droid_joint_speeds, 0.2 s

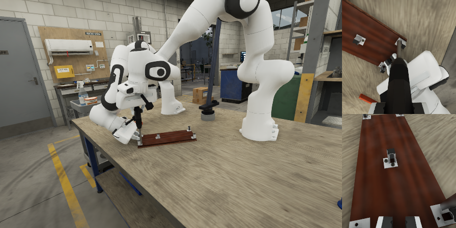R joints 2 48 17 103 38 68 35, 532 -71 790, -59 58 -56, 70 71 0, 14. L joints 12 20 25 119 6 34 -60, 551 -12 955, 2 -25 -97, 100 0 2, 28. Camera 923 667 1168, -62 -72 -30, -74 67 -7

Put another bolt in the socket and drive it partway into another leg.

[0.00, 0.00, 0.00, 0.00, 0.00, 0.00, 0.00, 0.83, 0.01, 0.03, -0.01, 0.00, -0.01, -0.03, 0.00, 1.00]
